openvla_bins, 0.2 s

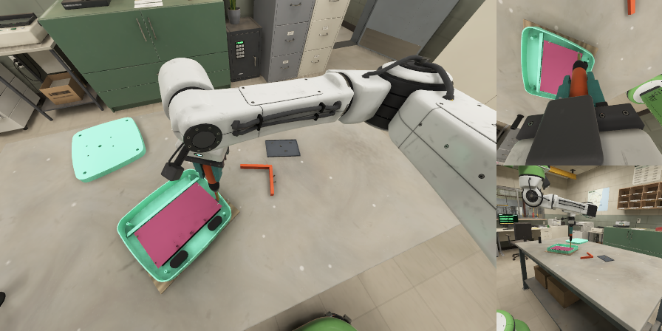R -96 20 435, -3 57 82, 98 19 -9, 30. Base. Head -20 56. Camera 1359, 0 -56 -83

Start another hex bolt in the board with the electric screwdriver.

124 129 128 129 127 122 0 128 128 128 128 128
